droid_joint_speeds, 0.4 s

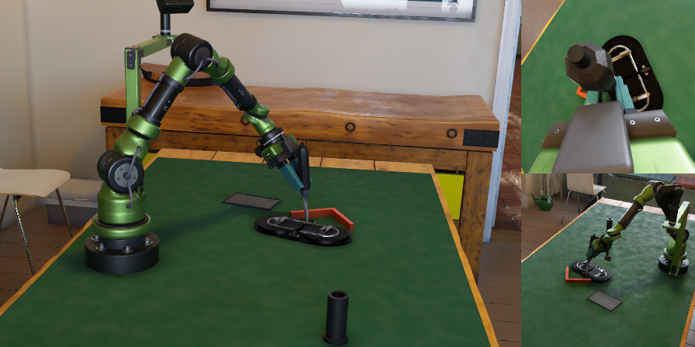R joints -35 30 22 103 -81 64 114, 392 292 885, 60 -19 -78, -53 -82 -21, 28. Camera 495 -1532 1449, -11 95 -29, 99 12 3

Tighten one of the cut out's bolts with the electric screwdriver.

[-0.19, 0.25, -0.08, -0.46, 0.04, 0.51, -0.61, 1.00]
